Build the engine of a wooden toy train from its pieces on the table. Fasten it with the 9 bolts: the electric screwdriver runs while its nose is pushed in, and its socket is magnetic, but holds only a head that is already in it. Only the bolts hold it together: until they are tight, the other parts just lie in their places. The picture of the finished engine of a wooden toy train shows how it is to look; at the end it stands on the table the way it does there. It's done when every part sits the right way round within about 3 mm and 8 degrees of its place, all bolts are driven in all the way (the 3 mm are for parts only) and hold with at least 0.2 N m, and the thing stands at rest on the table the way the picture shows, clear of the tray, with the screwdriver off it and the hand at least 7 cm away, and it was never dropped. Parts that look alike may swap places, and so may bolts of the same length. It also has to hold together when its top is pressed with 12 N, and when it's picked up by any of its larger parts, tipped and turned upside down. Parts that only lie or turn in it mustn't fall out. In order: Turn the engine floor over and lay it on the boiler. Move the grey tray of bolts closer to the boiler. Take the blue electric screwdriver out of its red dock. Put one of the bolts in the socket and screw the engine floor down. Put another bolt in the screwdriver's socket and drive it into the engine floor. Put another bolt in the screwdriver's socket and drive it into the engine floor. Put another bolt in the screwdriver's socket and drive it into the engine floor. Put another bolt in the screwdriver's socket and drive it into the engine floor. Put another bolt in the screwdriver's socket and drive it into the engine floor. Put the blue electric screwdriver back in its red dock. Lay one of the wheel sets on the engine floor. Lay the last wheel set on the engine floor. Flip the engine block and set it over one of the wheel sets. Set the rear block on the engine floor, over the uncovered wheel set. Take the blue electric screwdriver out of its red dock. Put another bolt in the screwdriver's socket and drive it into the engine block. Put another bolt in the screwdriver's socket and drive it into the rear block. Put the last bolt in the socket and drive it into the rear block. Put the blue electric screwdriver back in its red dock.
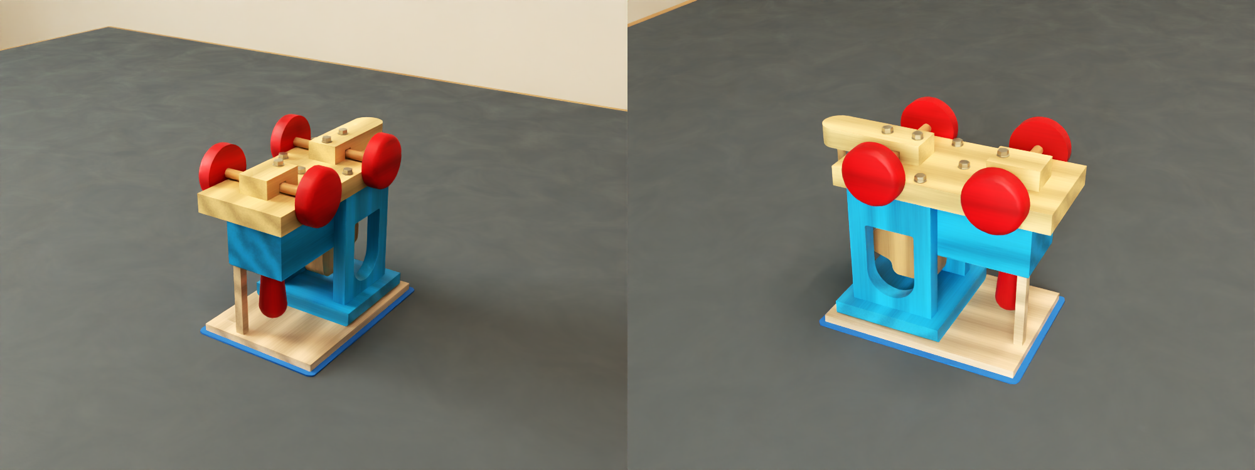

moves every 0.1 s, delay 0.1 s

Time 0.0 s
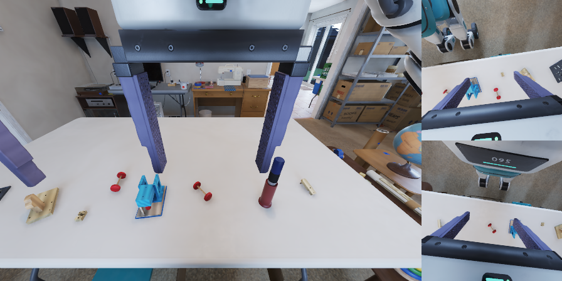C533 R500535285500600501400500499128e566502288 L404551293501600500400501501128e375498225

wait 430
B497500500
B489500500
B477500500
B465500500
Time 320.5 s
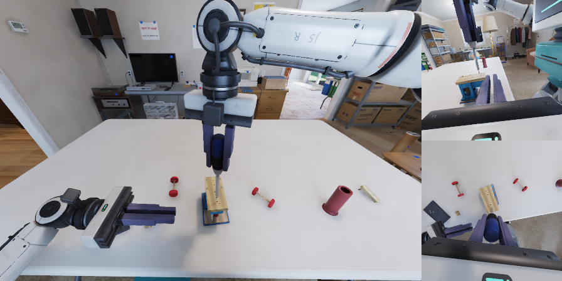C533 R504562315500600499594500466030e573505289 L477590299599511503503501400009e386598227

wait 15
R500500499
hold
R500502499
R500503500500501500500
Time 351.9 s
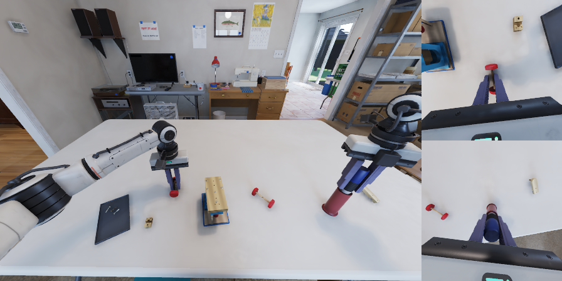C533 R609594323500600500594500465030e631533251 L464623347501600500401501485015e414563292

L512500502
L513500502
L511500502
L510500501
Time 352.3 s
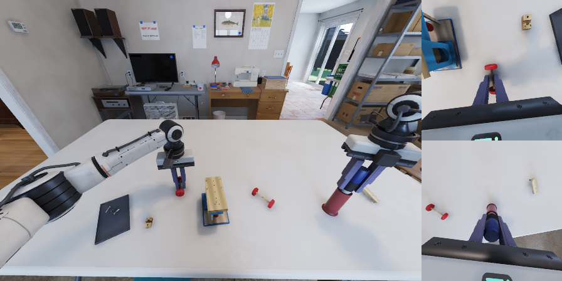C533 R609594323500600500594500465030e631533251 L470623348501600500401501485015e419563294

L507500501
L506499501
L504499501
L502500500
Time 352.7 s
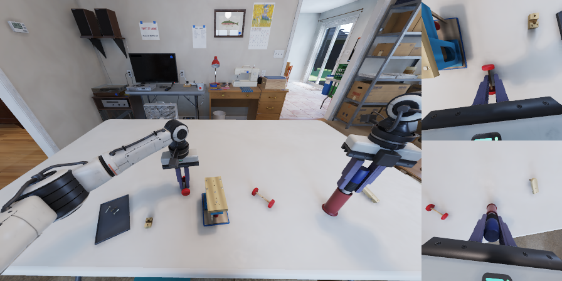C533 R609594323500600500594500465030e631533251 L473623349501600500401501485015e421563295

hold
hold
hold
hold
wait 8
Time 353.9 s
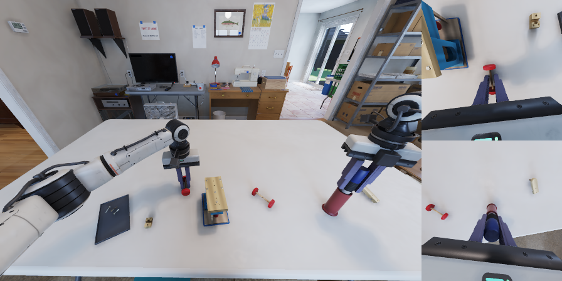C533 R609594323500600500594500465030e631533251 L473623349501600500401501485015e421563295

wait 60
R500500499499499500522
hold
R500500499500500500500
hold
R500500500
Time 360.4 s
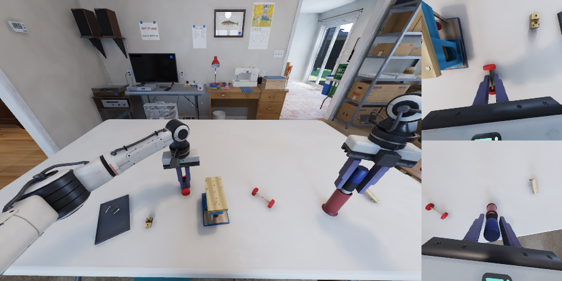C533 R609594323500600500594500465052e631533251 L473623349501600500401501485015e421563295

hold
hold
R500497500 L500498500
R500491500 L500495500
R500480500 L500489500
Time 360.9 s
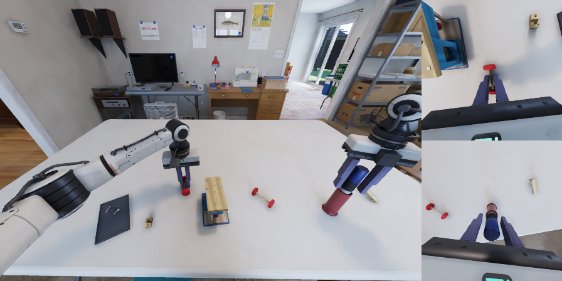C533 R609592323500600500594500465052e631533251 L473622349501600500401501485015e421562295

R500471500 L500482500500502500500
R500463499 L500474500500507500500
R500460499 L501467500500514500500
R500463500e494485505 L500460499500522500500e499476505
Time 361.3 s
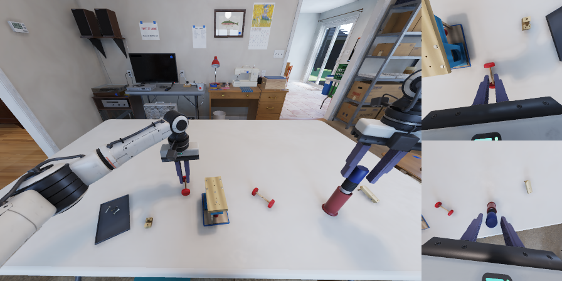C533 R609577323500600500594500465052e630529253 L473612349501600500400501497015e421557296

R500470500 L500456499500529500540
R500479500 L500453500500532500540e501467504
R500489500 L501453500499533500540e502459502
L501459500500534501540e503462501
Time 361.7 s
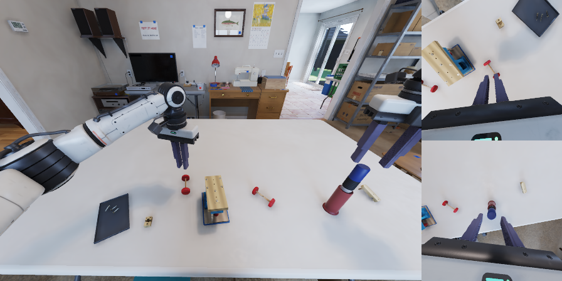C533 R609566323500600500594500465052e628524254 L473591348501600500409501542027e421542297

R500500500e499500501 L501470501500534500540e503469499
L500494501499534500540
L500513501500534500540e498502499
L501530500500534500540
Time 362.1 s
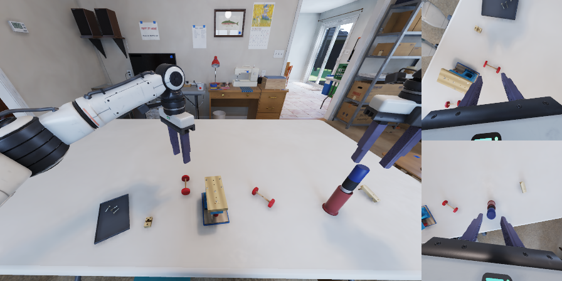C533 R609566323500600500594500465052e627523254 L474585348501600499443501582056e421534297

L499540500500532500540
L499543500500527500523
L499539499500520500500
R500500500 L500530500501512500500
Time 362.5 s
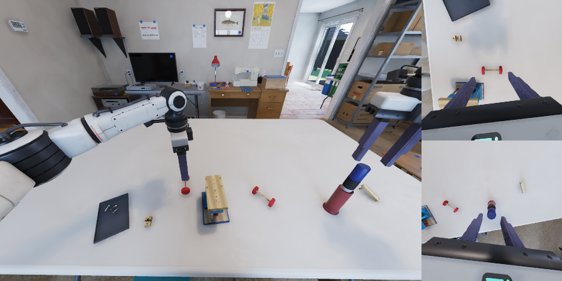C533 R609565323500600500594500465052e627523254 L473602348501600499480501598101e419543297

L500521500501505499500
L500511500500502500500
L500505500
hold
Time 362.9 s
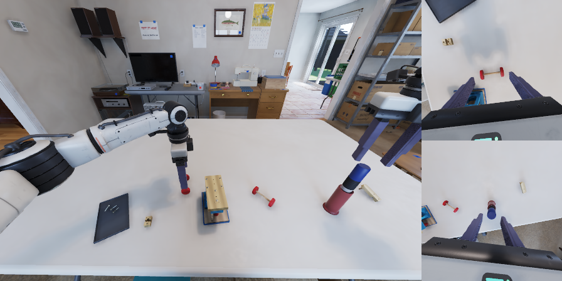C533 R609565323500600500594500465052e627523254 L473608348501600499486501599101e419546297

hold
hold
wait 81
L500501500
L500502500
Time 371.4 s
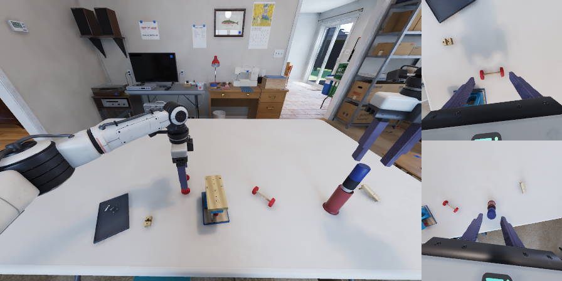C533 R609565323500600500594500465052e627523254 L473609348501600499485501599101e419546297

L500506500
L500510500
L500514500
L500517501
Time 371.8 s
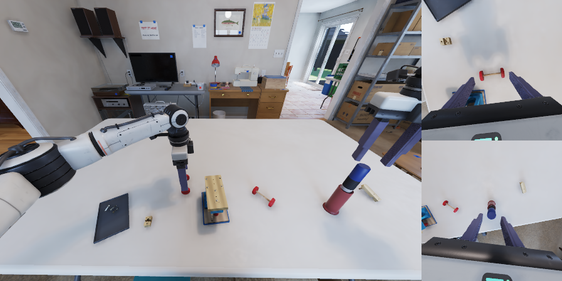C533 R609565323500600500594500465052e627523254 L473613348501600499485501599101e419548297

L501518501
L500516500
L500512500
L500508500
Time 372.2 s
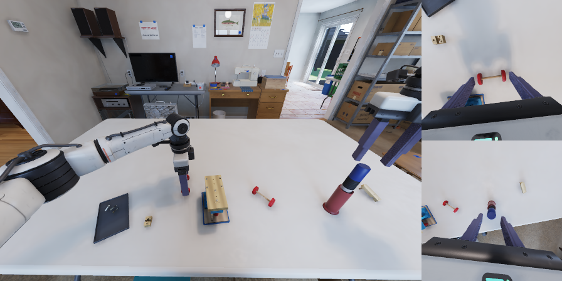C533 R609565323500600500594500465052e627523254 L473620348501600499485501599101e419552296

L500504500
L500502500
hold
L500500500500500500460
L500500500500500500460
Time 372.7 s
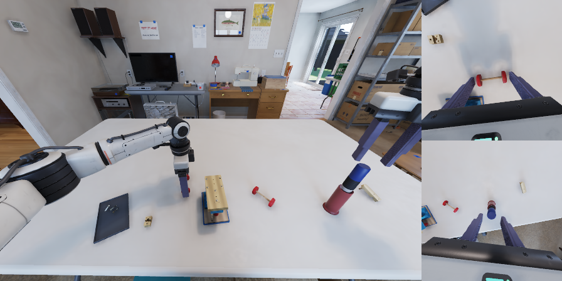C533 R609565323500600500594500465052e627523254 L473621348501600499485501599101e419552296

L500500500500500499460
hold
L500500500500500500500
hold
hold
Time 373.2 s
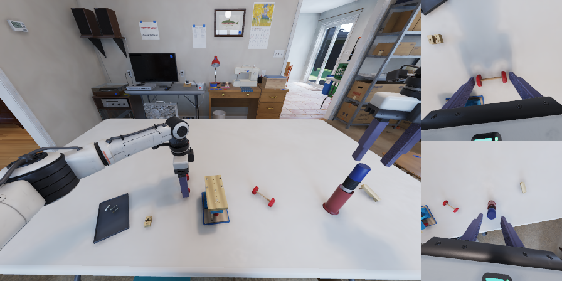C533 R609565323500600500594500465052e627523254 L473621348501600499485501599101e419552296

L500500500500500500460
L500500500500500500490
L500500500500500500490
L500500500500500500490
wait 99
L500499500
L500497500
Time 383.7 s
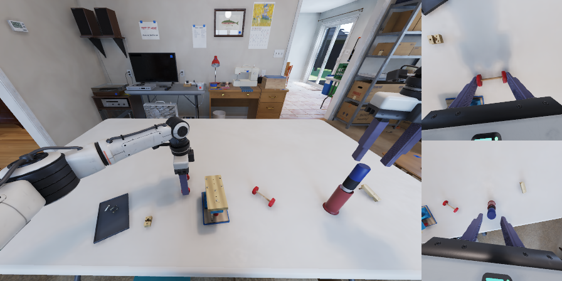C533 R609565323500600500594500465052e627523254 L473621348501600499485501599081e419552296

L500494500
L500487500
L500480499
L501474499
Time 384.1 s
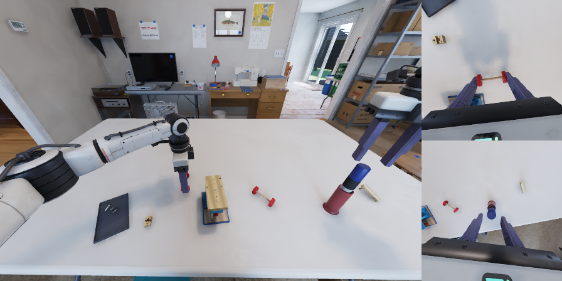C533 R609565323500600500594500465052e627523254 L473615348501600499485501599081e419550297

L502471499
L504468498e502482502
Re500500501 L504467497
L504467498
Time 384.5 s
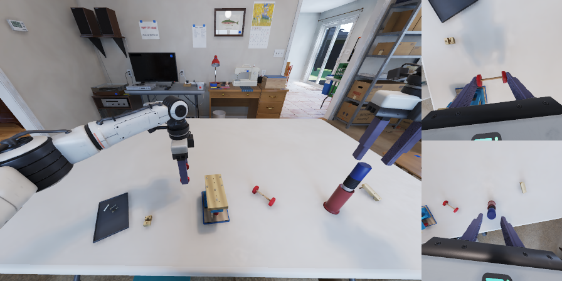C533 R609564323500600499594500465052e627523255 L475601347501600499485501599081e419541297

L505467498
L505469497
L505466498500499500500
L505467497500497500500
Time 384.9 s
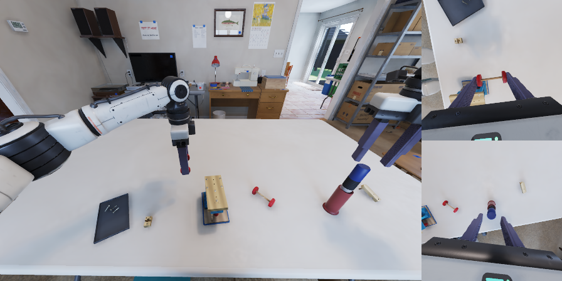C533 R609565323500600500594500465052e627523254 L477587347501600499485501599081e422535297

L506469497499493500500
L507470496499486500500e511478499
L509473496499479501500
L513479493498472501500e513478497
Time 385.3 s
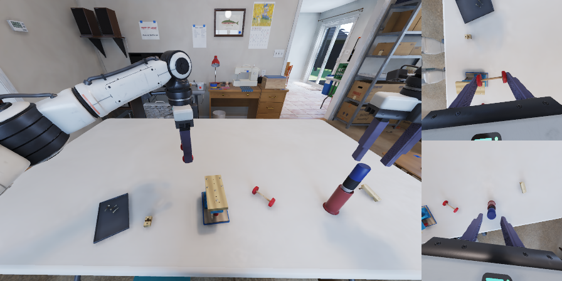C533 R609565323500600500594500465052e627523255 L480573345501600498465502594081e427526297

L518486490497468500500
L523492487498467500500e514488499
L527498485498466501500
L527503486497466501500
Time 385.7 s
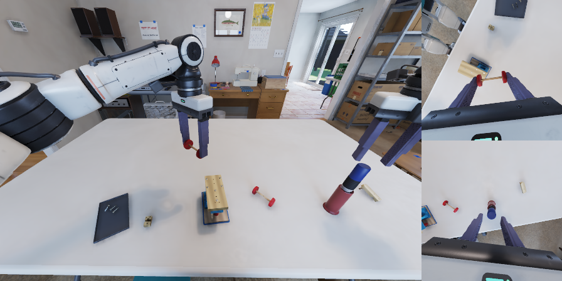C533 R609565323500600500594500465052e627523255 L490569339501600495424504565081e433521296

L525509488497466501500
L521517490497466502500
L517523491497467502500e508507502
L514527493498470502500
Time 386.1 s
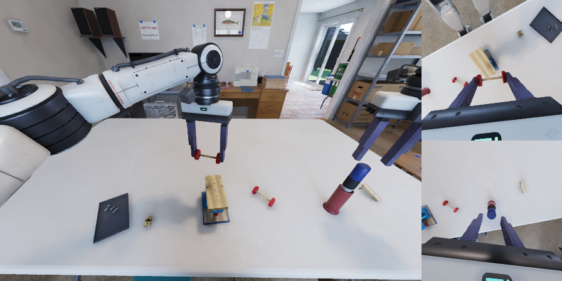C533 R609565323500600500594500465052e627523255 L499576335501600491402503519081e439523297

L511527494499475502500
L508526496499483501500
L505523498499490500500
L502519499
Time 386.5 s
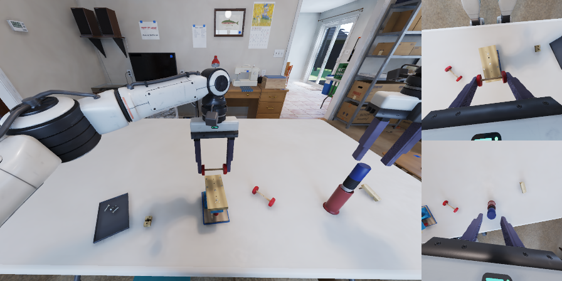C533 R609565323500600500594500465052e627523255 L503588333502599490400501491081e440528298

L500514500500499500500
L499508500
L500504501
hold
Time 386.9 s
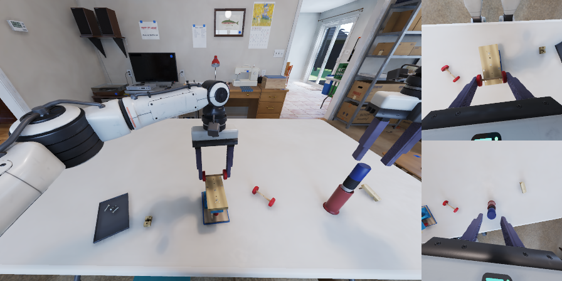C533 R609565323500600500594500465052e627523255 L503592333502599490401501490081e439531299

hold
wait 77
L499501500
L498502500
L498503499
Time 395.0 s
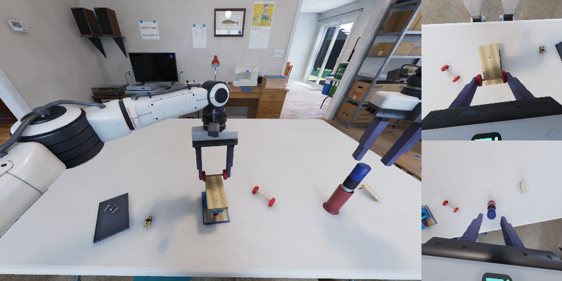C533 R609565323500600500594500465052e627523255 L503592333502599490400501490081e439531299

L499504499
L500505500
L500506500
L500506500
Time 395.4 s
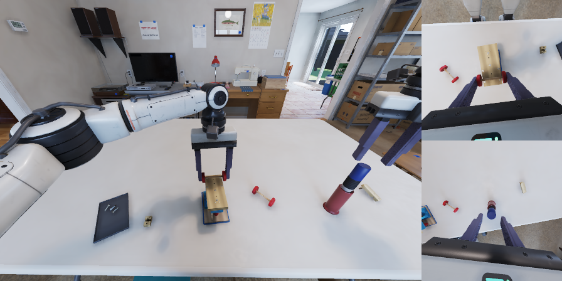C533 R609565323500600500594500465052e627523255 L502594333502599490400501490081e439532299

L500506500
L500505500
L500505500
L501505500
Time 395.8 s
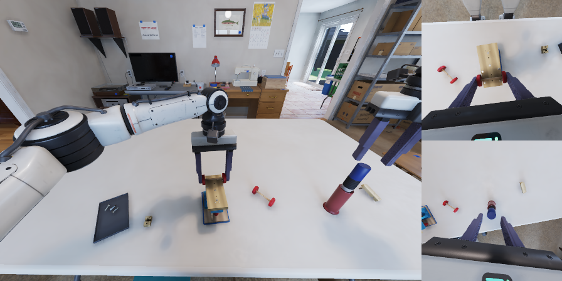C533 R609565323500600500594500465052e627523255 L502596333502599490400501490081e438533299

L500505500
L500505500
hold
hold
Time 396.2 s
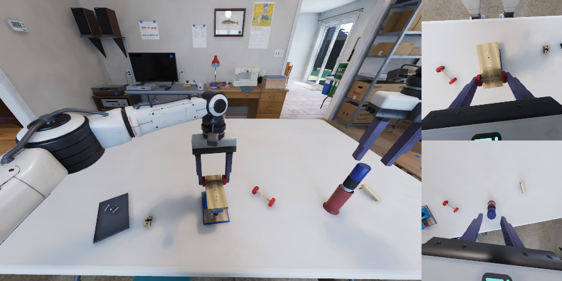C533 R609565323500600500594500465052e627523255 L502598333502599490400501490081e438534299

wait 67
L500501500500500500515
hold
hold
hold
hold
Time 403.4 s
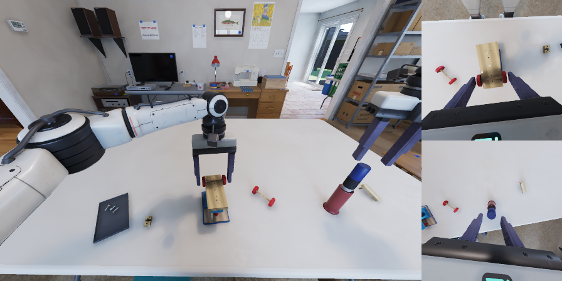C533 R609565323500600500594500465052e627523255 L502599333502599490400501490096e438534299

R497498500500499500500
R492496501500497500500 L500498500
R482492504500493500500 L500494500
R472489505500490500500 L500489501e500491499
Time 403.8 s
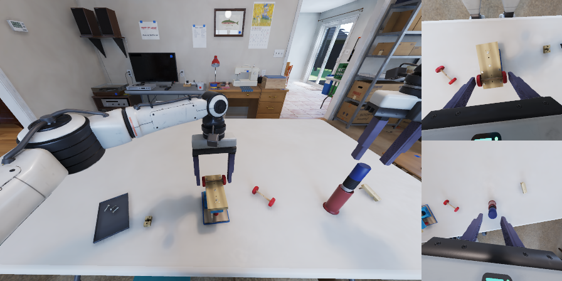C533 R606563324500600500595500468052e626522256 L502598333502599490400501490096e438534299

R463488506500487500500 L498482500
R457490508500485500463 L496476498
R453494509499485500500 L490473494
R451497509499484500500 L483472488
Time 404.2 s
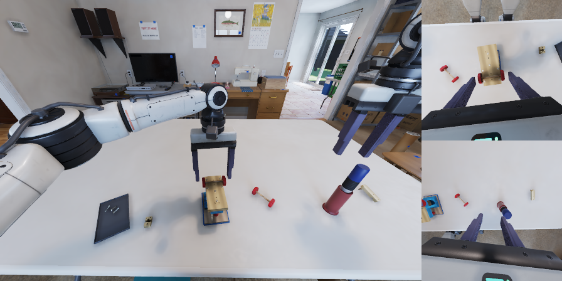C533 R590560327500600499599499489052e620518265 L501590332502599490400501490096e436529299

R452499509500484501500 L474478481
R455503509500484501500e479492518 L467486476e459492492
R461511509501484501500 L462493473
R467519507501485501500 L460498472
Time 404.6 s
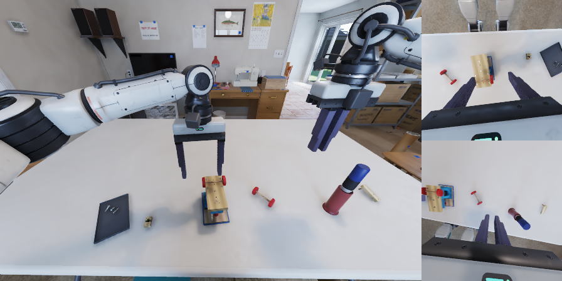C533 R569560331501600499599499513015e611515273 L489581324502600491400501490096e419525295

R476530505500485501500 L461502472
R483539503500484500500 L462506473
R486544502500484500500 L466514476
R487546503500484501500 L471522478e468510484
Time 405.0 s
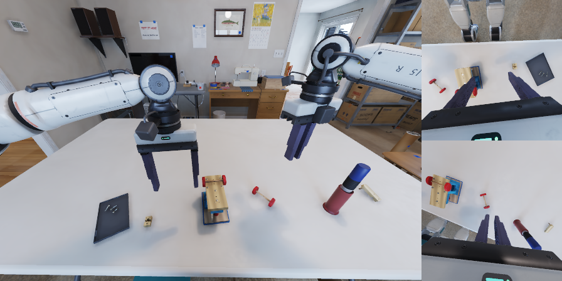C533 R559574332501600499593500536015e609521278 L472583312502600491400501490096e401528288

R487547504500484501500 L476527482
R487547504501485500500 L481525485
R488545503501486500500 L488518491
R490541502500488501500 L494510495
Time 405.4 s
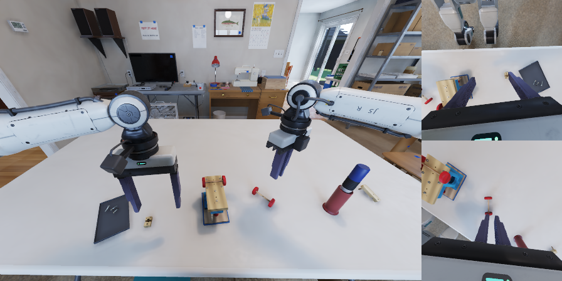C533 R553598334501600499580500559015e607530282 L462594304502600490400501490096e392533283

R493535501500492501500 L498505498
R495528501500496500500
R497518500
R499509500
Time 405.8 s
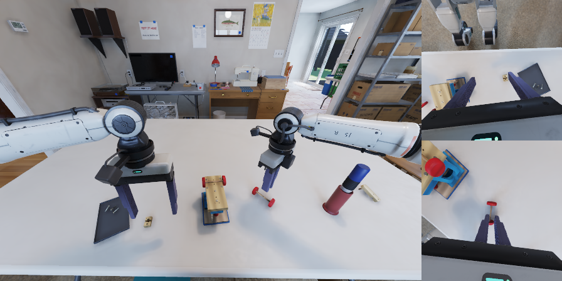C533 R550610334501600499575500566015e605535284 L461596304502599490400501490096e391534283

hold
R500500500
hold
hold
R500500500
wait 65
R499502500
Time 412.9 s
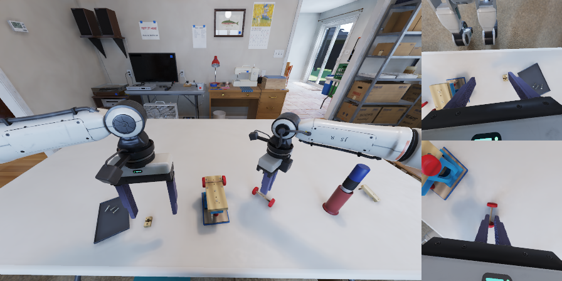C533 R550611334500600499575500566015e605536284 L461596304502599490400501490096e391534283

R499504500
R499508499
R499512498
R499514498501499500500
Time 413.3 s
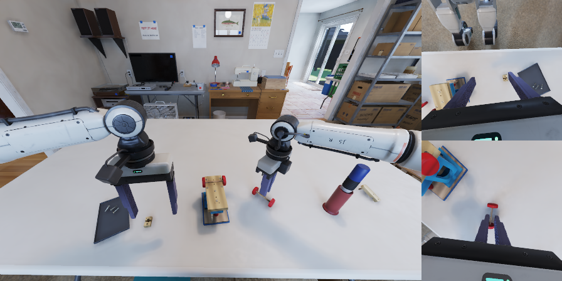C533 R550614334500600499576500566015e605537284 L461596304502599490400501490096e391534283

R500514499
R500512500e499502501
R500511501
R499508500
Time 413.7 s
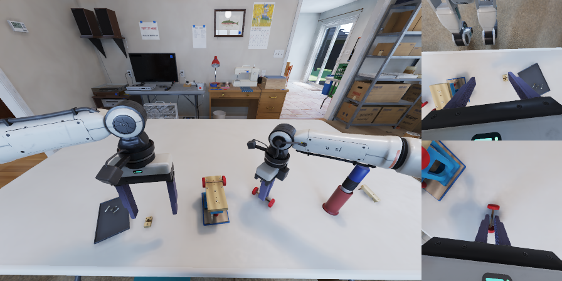C533 R549620334500600500575500566015e605539285 L461596304502599490400501490096e391534283

R498505498
R495501495
R492500493
R491500493
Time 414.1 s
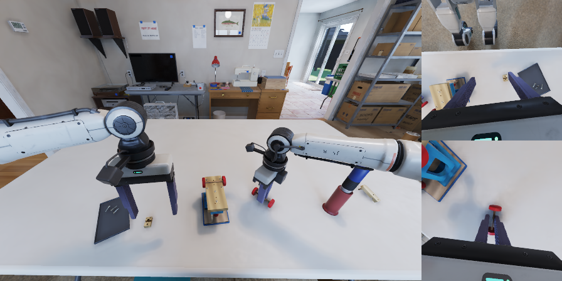C533 R547622332500600500575500566015e605540285 L461596304502599490400501490096e391534283

R491499493
R491499492
R491500492
R492500493
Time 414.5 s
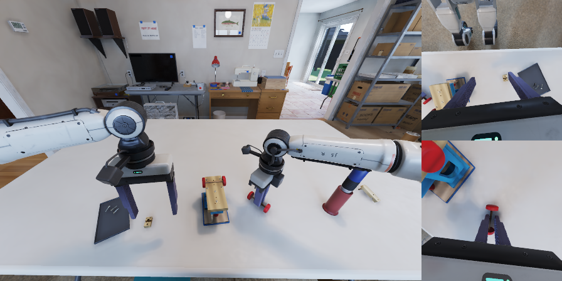C533 R543621329501600500575500566015e604540285 L461596304502599490400501490096e391534283

R493500494
R495500495
R496501496
hold
